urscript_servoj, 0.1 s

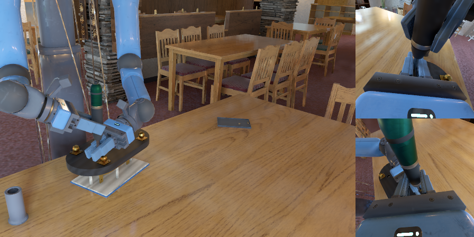R joints 11 12 92 62 -100 103, 528 -105 216, 11 86 -49, 99 -15 -3, 30. L joints -21 9 75 73 -49 99, 532 -125 140, 33 -90 -29, -93 -35 4, 14. Torso joints 724. Base. Camera 1291 -403 573, -74 55 -38, 58 81 3
servoj([0.1937, 0.2163, 1.6096, 1.0889, -1.7485, 1.8017]) # right
rq_move(174) # right
servoj([-0.3580, 0.1556, 1.3052, 1.2709, -0.8636, 1.7194]) # left
rq_move(218) # left
set_torso([0.724])
set_base([0.000, 0.000, 0.0000])

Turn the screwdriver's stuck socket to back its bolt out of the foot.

servoj([0.2043, 0.2218, 1.5879, 1.1140, -1.7553, 1.7864]) # right
rq_move(255) # right
servoj([-0.3689, 0.1466, 1.3293, 1.2279, -0.8440, 1.7671]) # left
rq_move(255) # left
set_base([0.000, 0.000, 0.0001])
